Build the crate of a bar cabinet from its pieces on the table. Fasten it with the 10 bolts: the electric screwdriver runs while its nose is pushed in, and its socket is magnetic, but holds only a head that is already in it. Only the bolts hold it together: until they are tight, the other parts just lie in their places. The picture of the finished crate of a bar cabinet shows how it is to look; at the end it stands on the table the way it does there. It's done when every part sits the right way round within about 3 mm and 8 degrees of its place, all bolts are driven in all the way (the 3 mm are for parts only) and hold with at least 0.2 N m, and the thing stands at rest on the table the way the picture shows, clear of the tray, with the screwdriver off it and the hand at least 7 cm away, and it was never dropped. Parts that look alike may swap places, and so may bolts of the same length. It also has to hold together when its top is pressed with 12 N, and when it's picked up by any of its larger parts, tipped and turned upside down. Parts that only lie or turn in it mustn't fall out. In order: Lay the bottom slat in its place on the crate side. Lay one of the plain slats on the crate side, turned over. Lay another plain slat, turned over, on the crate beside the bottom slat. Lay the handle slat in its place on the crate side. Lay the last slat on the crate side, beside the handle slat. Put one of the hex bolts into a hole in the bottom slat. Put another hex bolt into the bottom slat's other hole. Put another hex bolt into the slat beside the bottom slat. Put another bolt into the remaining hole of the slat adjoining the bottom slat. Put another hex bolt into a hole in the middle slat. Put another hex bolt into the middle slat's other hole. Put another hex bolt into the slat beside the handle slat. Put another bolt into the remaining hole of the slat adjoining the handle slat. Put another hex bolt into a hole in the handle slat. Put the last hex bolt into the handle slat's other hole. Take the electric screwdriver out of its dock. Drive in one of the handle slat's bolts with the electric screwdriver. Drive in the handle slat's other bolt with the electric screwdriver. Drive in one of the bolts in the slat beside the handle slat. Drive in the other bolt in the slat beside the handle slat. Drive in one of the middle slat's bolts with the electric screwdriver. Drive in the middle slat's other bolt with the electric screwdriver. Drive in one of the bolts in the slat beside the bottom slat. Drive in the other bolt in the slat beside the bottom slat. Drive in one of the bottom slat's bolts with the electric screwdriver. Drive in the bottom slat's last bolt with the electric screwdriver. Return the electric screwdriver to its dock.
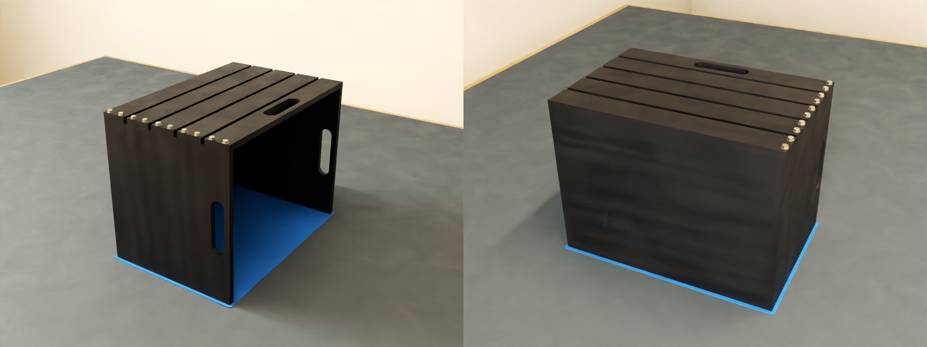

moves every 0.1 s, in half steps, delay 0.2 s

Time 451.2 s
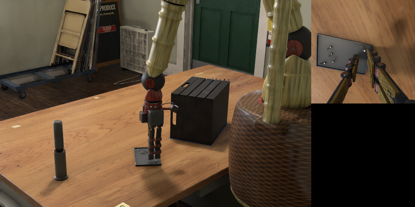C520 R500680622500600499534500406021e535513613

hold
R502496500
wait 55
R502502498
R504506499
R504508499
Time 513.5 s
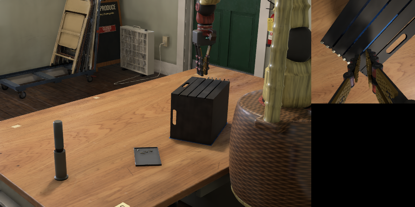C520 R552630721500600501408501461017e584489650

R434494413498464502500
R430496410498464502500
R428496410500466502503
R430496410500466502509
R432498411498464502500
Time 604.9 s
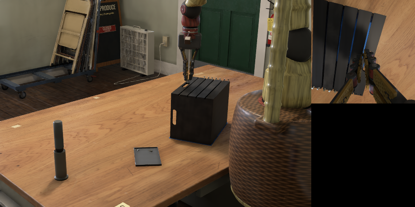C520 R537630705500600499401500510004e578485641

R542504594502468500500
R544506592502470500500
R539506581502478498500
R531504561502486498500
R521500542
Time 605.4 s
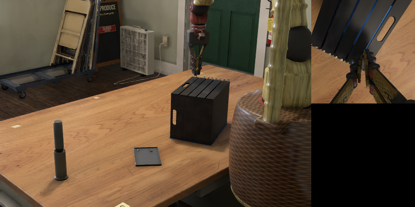C520 R548631730499600499402499482004e581493656

R515500526
R509498514
R505498503502500500500
hold
hold
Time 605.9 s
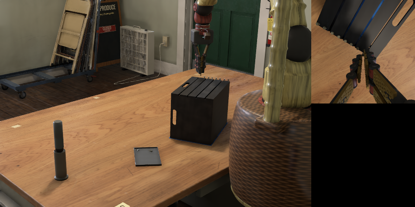C520 R553632739500600500402500478004e583497663

hold
R498496498
hold
hold
hold
hold
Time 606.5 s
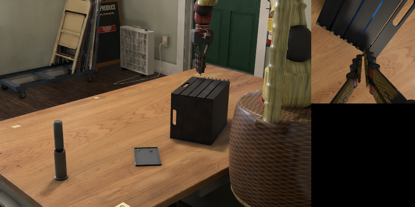C520 R552632739500600500402500478004e583497663

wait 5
R501498496
R500500492
R500502490
R500502492
hold
hold
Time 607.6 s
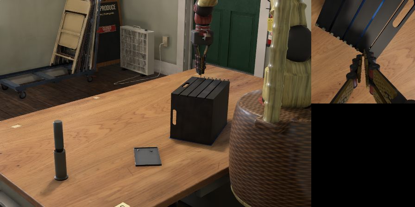C520 R552633738500600500402500478004e583497662

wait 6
R499500496
hold
R499502496
hold
R500500498
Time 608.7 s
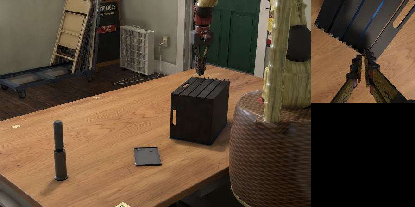C520 R552634738500600500402500478004e583497663

R500500498
R500502498
R502502498
R502502498
R503502497
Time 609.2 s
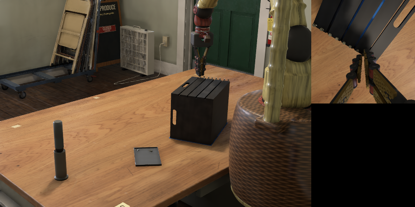C520 R552635738500600500402500478004e582498663

R501502496
R499502496
hold
hold
hold
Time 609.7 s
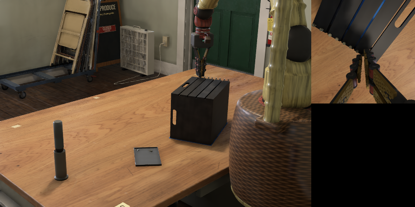C520 R552636738500600500402500478004e582498663

hold
hold
hold
R501500496500500500514
R501500496500500500506
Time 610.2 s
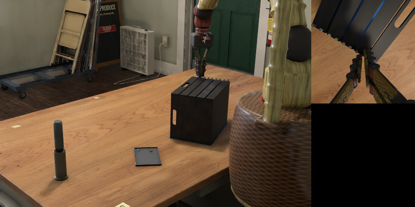C520 R552636738500600500402500478004e582499664

hold
hold
hold
hold
hold
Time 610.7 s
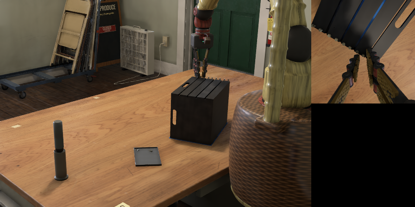C520 R552637738500600500402500478013e582499664

hold
hold
hold
hold
hold
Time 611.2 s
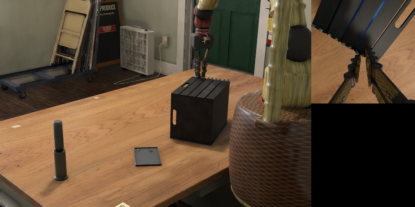C520 R553637738500600500402500478012e582499664

hold
hold
hold
hold
hold
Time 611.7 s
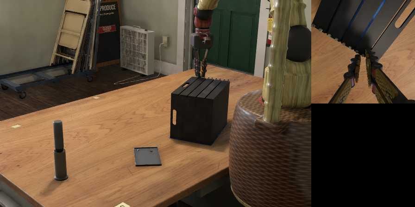C520 R553637738500600500402500478012e582499664

hold
hold
hold
hold
hold
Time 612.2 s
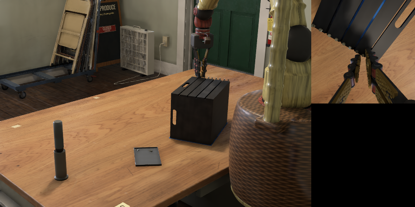C520 R553637738500600500402500478012e582499664

hold
hold
hold
hold
hold
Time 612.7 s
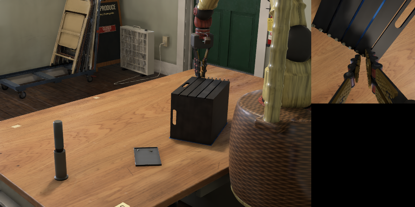C520 R553637738500600500402500478012e582499664

hold
hold
hold
hold
hold
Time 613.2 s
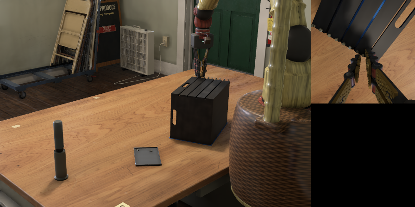C520 R553637738500600500402500478012e582499664

hold
hold
hold
hold
hold
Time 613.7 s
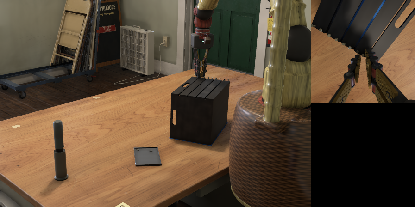C520 R553637738500600500402500478012e582499664

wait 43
R498488498
R498472498
R488464479500498500500
R471470448500492500500
R455480420500488500500
R448488404500486500500
R449492402500486500500
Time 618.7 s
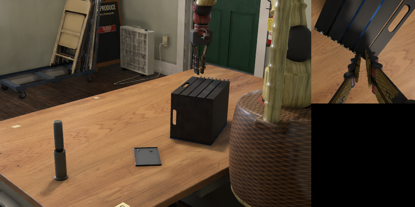C520 R550631734500600500403500476012e582494659

R450496404500486500500
R452494407498486500500
R451492409498486502500
R451488411498486502500
R448488412498486502500
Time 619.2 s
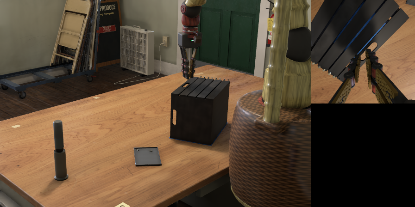C520 R534630706500600501407501462012e576486642

R446492414500486502500
R446498414500486500500
R447502410498486500500
R448504406498486502500
R448504406498486502500
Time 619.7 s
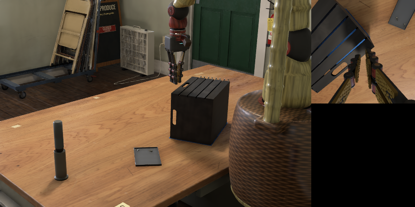C520 R521628685500600502412501452012e572483632

R449500410498486502500
R450506413498484502500
R450516415498484502500
R460540425498486502500
R473568447498484502500
